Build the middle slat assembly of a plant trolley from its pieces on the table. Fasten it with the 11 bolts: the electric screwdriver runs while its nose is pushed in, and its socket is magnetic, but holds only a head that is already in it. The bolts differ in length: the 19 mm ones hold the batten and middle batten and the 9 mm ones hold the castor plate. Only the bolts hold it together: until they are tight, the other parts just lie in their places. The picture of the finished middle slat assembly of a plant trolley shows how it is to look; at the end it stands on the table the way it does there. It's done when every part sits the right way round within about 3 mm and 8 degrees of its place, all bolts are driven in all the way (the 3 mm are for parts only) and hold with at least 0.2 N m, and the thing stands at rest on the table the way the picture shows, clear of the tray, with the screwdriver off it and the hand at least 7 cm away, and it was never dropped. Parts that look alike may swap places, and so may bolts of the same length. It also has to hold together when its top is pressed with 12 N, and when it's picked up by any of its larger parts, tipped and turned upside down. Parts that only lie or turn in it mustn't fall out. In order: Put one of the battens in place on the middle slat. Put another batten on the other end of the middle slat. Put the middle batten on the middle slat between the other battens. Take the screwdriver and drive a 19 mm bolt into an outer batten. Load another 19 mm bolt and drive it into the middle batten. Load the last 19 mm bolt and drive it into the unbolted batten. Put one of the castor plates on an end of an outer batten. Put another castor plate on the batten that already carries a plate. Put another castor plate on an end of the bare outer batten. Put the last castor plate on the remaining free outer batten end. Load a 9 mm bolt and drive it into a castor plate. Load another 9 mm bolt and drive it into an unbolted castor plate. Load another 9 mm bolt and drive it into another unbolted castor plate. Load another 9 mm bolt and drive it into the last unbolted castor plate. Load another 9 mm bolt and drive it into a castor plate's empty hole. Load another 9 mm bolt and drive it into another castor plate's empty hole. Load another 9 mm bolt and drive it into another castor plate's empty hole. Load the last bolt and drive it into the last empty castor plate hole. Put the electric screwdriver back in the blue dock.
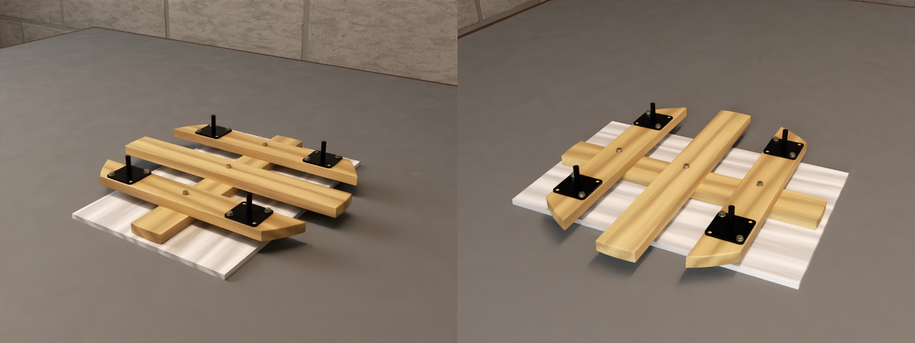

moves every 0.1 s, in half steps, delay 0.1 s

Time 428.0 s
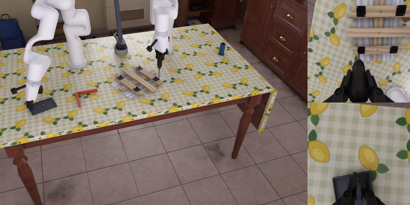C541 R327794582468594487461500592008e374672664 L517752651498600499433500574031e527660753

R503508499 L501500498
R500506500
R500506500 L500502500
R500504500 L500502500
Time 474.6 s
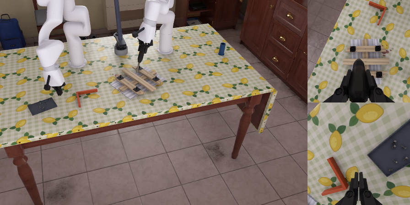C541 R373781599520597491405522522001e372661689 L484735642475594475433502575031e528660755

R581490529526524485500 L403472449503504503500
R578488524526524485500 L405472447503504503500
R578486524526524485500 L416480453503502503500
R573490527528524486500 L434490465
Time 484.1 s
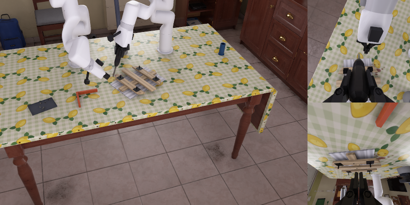C541 R436770624554576536445500583001e379662686 L456732627472594480435496576031e522663733

R518500476504492499500
R524500470504490499500
R521500473504490499500
R516500482
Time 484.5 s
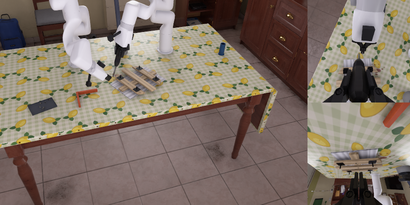C541 R439770620552575540441498581001e381664679 L456732627472594480435497576031e522663733

R510502488502496501500
R506500494
R503496497
R503494499
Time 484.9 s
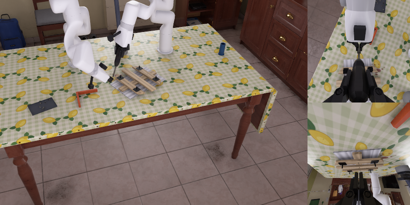C541 R442771617550575543438496578001e382666675 L456732627472594480435497576031e522663733

R503494499
R502496501
hold
R500494500
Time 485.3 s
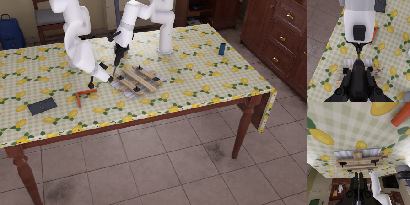C541 R442770617550575543438496578001e382666675 L456732627472594480435497576031e522663733

hold
hold
hold
hold
hold
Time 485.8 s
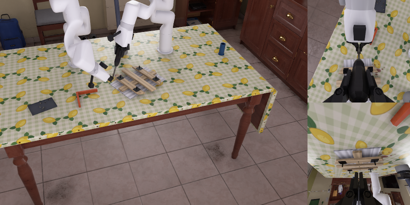C541 R442769617550575543438496578001e382666676 L456732627472594480435497576031e522663733

hold
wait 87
R502500501501500498514
R502500501501500498503
R497500497
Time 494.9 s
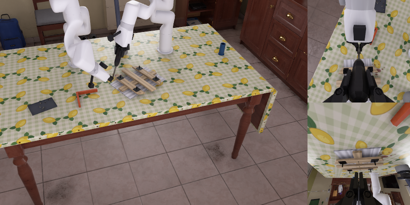C541 R443769617550575543438497578002e382666676 L456732627472594480435497576031e522663733

R485500489
R467500477497498501500
R447502467492492500500
R434506465484486497505 L503498505500500500500
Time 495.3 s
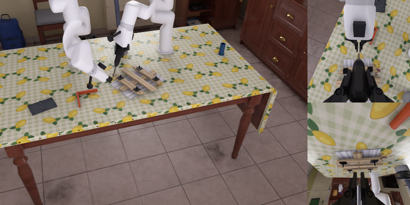C541 R438769614550575543437498577008e381667674 L456732627472594480435496576031e522663733

R429510472476480495500 L510498516503500499500
R434508482472474495500 L521500534504500495500
R434510484471472497500 L534504552505500491500
R435512486471472497500 L546512575505500489500
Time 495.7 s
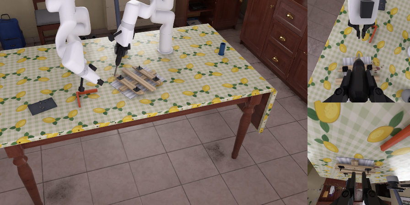C541 R426770609547580538428510568012e379666675 L458732630473595482435496576031e523662736

R435514486471470497500 L558520589509500486500
R438512489473470498500 L562518597511500485500
R435516488473470500500 L563518601511500485500
R435516488473472500500 L559516600511500485500
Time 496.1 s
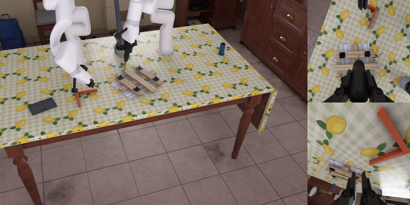C541 R413773606542586531416524548013e377665678 L469736647482597487435498576031e526660751

R437514487473470500500 L561514601511498485500
R434510484474470502500 L559514600511500485500
R437512487476468503500 L555520599509500486500
R433512485476468503500 L545532585509500486500
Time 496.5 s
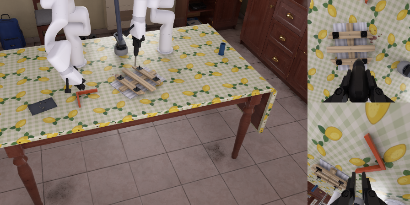C541 R399776603536591522408531524013e375664680 L481739668492599493435500576031e529661769

R431514487476468503500 L531546556
R432514489477468506500 L517548526504500495500
R433516492477468506500 L506538508
R435512488477468506500 L500522500
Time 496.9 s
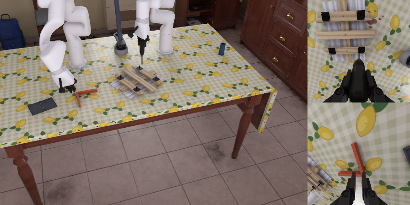C541 R385779601529594515405530497013e373663681 L489748681499600497435501576031e531663778

R435512488479468506500 L501514498
R436510484479466508500 L501508498
R436508484481466509500
R437510487481466509500
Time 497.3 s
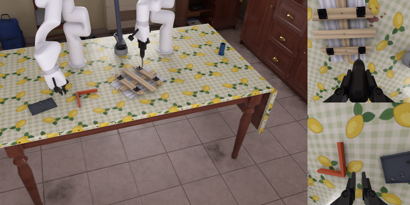C541 R370782598522597505408522467013e371663682 L489751680499600497435502576031e531663777

R437508487480466511500
R437512487482466511500
R439514481482466511500
R442526484484470512500
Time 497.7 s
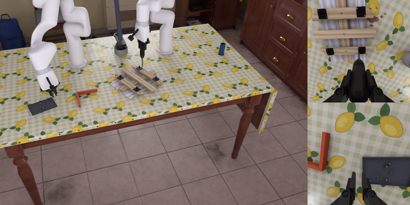C541 R359783595516599497417512445013e370663681 L489752680499600497435502576031e531663777

R452536487486476510500
R468542494492484506500
R484536497497492503500
R494524498497496501500
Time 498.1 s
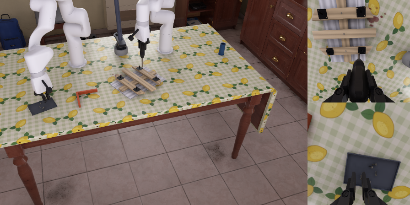C541 R348791592511599491428501430013e368666675 L489752680499600497435502576031e531663777

R501516498
hold
hold
R502500501
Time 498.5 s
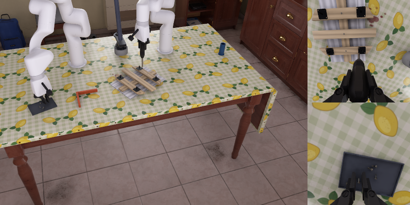C541 R348794592511599490429501429013e367667673 L489752680499600497435502576031e531663777

hold
hold
hold
hold
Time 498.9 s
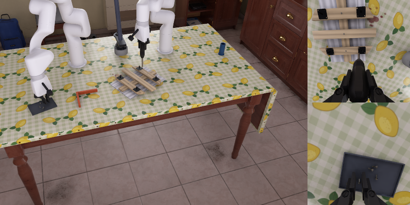C541 R348794592511599490429501429013e367667673 L489752680499600497435502576031e531663777

hold
hold
hold
hold
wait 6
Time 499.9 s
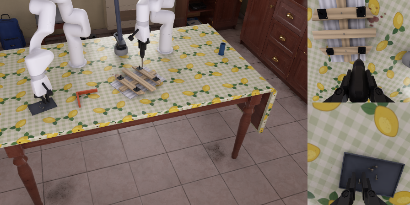C541 R348794592511599490429501429013e367667673 L489752680499600497435502576031e531663777

hold
hold
hold
hold
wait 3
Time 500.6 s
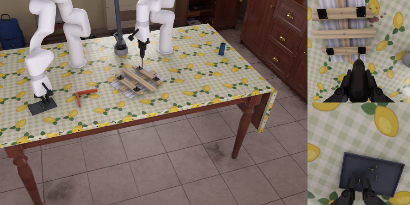C541 R348794592511599490429501429013e367667673 L489752680499600497435502576031e531663777

hold
hold
hold
hold
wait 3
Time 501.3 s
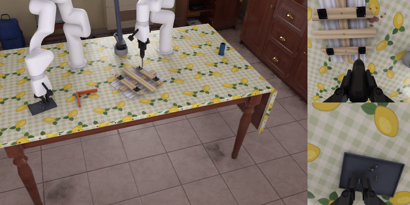C541 R348794592511599490429501429013e367667673 L489752680499600497435502576031e531663777

hold
hold
hold
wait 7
R498500499499502502500
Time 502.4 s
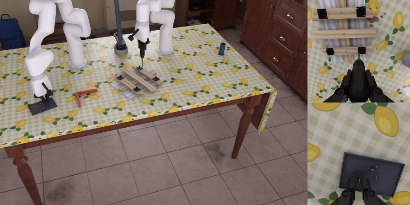C541 R348794592511599490429501429013e367667673 L489752680499600497435502576031e531663777

R496504499499506502500 L499500502
R496508501499510502500 L499502504
R496510501500512500500 L499504504
R498508499500510500500
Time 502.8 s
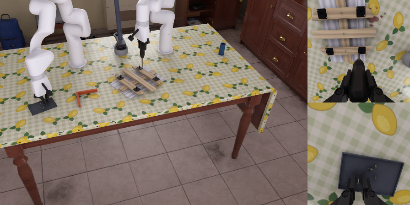C541 R347795592509599489426500433013e367667673 L488752681499600497435502576031e531663777

R498506499500506500500 L500502500
R500506500
R500506500 L500502500
R500506500 L499502497
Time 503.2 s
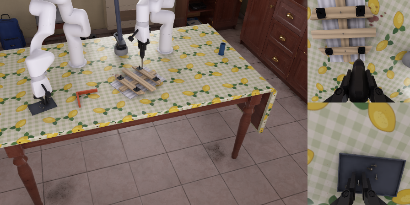C541 R347796592509599489423500436013e367667672 L488753681499600497435501576031e531663777

R500504500 L500504500
R500504500500500500487 L500504500
hold
hold
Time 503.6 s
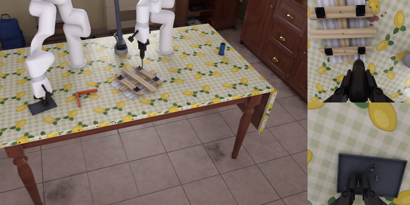C541 R347797592509599489423500436013e367668671 L488754681499600497435502576031e531663776

R500504500
hold
hold
hold
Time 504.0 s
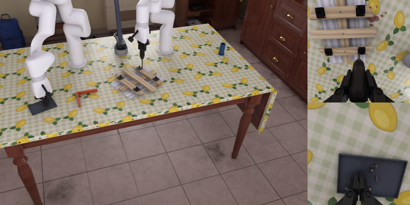C541 R347797592509599489423500436002e367668671 L488754681499600497435502576031e531663776

hold
hold
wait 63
R499498502
R499488502 L500502500
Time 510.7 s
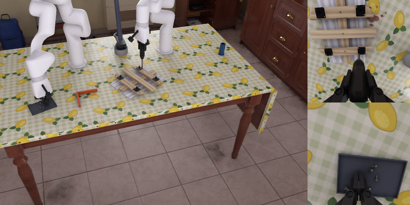C541 R347797592509599489423500436001e367668671 L488754681499600497435502576031e531663776

R504470501503504499500 L500506500
R514446502503508497500 L500510500
R529440507506514494500 L500510500
R543454516512524489500
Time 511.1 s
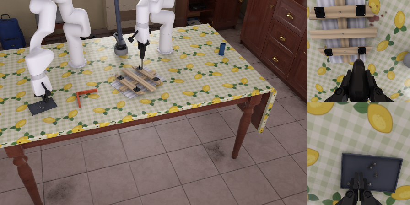C541 R348791593510599490422501438001e368666675 L488754681500600498435502576031e530662776

R555476519517528486500 L501510503
R559484520517532484500
R559486518517532484500
R561490521519532487500
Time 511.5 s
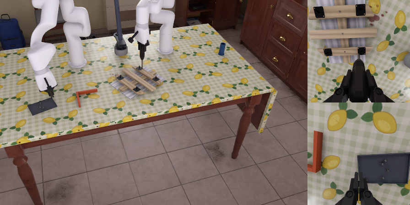C541 R360784597518598497411515457001e370663682 L488755681500600498435502576031e530662775

R561490521521532488500
R561490521521532488500
R557490518521532488500
R561490519520530489500 L500508500
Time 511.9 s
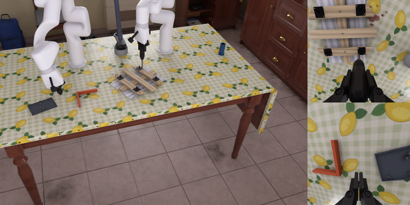C541 R372782601527596506406527482001e372663683 L488755681500600497435502576031e530662775

R559490520522530490500
R559490520522530490500 L502508501
R559490520524530491500 L501508503
R557490520523528493500
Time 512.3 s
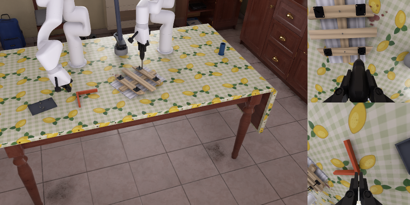C541 R384780605535593514406535507001e373663684 L488755681499600498435501576031e530662775

R557490520525528493500
R559490520525528493500
R559490520525528493500 L502510501
R555490519525528495500
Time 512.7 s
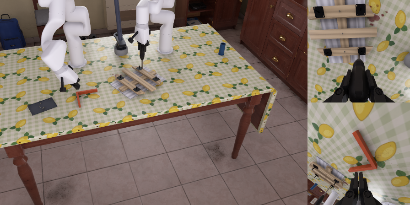C541 R395778609542588521411535529001e374663683 L488755681500600498435502576031e530662775

R557490520526526496500
R559490520528526496500
R559490518530526497500
R559490520530526497500
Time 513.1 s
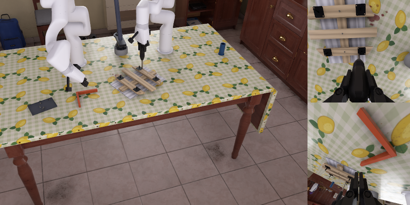C541 R408775613550582529421529555001e375663682 L488756681499600498435501576031e530662775

R559490520530526497500
R559490520530524499500 L499508502
R557490520530522499500 L499510502500500500500
R559488520530522499500
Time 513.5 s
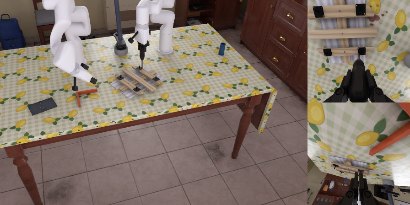C541 R420773617556574536433516573001e377664680 L488756681500600498435502576031e530662775

R558490522530522499500
R556492522523516501500
R548494521515510500500
R534498519506506500500
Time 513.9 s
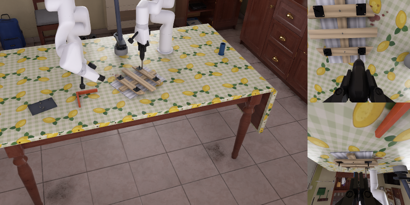C541 R431771621561568541443502582001e378664679 L488756681500600498434502575031e530662775

R519500512503504499500
R512500508 L501510503
R507500504
hold
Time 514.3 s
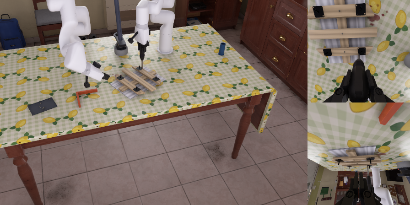C541 R436771624563566542445500583001e379664680 L488756681500600498435502576031e530662775

hold
R500500500 L501510503
hold
hold
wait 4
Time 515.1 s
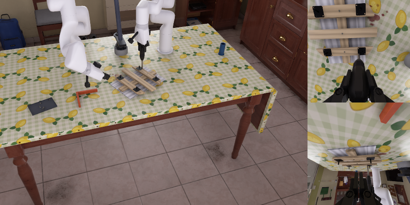C541 R437771624563566542445500583001e379664680 L488756681500600498435501576031e530662775

hold
hold
hold
Le508498494
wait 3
